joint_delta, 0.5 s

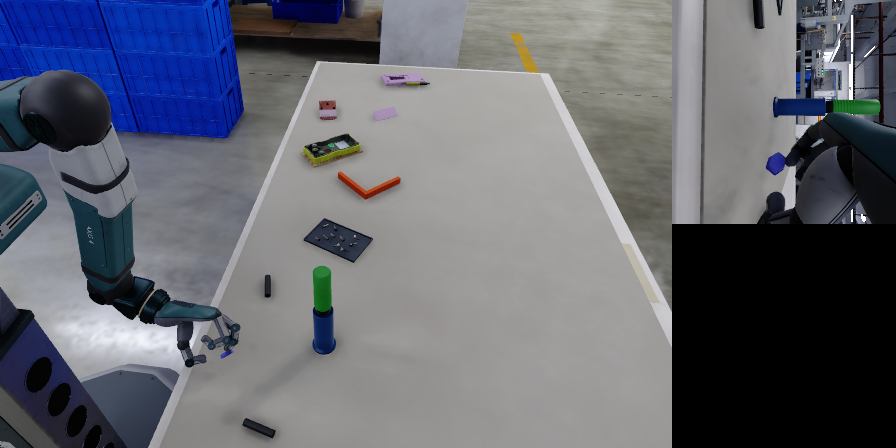R joints 99 69 129 -82 -51, -28 -447 803, -55 -48 -69, 49 -85 20, 21, tips 17 22 106, 17 71 108, 6 44 74. Torso joints 710. Base. Camera -463 -729 1551, 74 10 -66, 13 -99 0

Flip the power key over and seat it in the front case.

R512413508686688499t500501500i500500500m500500500 B500500500
